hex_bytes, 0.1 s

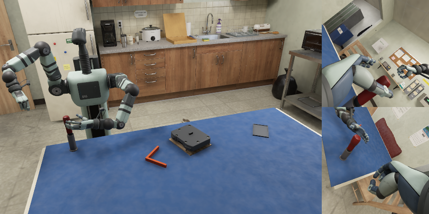R -766 580 1174, 0 100 0, 71 0 -71, 0, tips 14 30 90, 16 49 92, 5 37 62, -8 34 55. L -517 635 1161, -92 -29 25, 25 5 97, 81, tips 13 11 103, 18 -87 105, 3 -90 105, -11 -90 102. Base. Camera 1615, -1 44 90, 100 3 0

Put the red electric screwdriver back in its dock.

8048027FE800800800FD38008008008008008008008008008008008008157FE7B9800800800000800800800800800800800800800800800800800800800
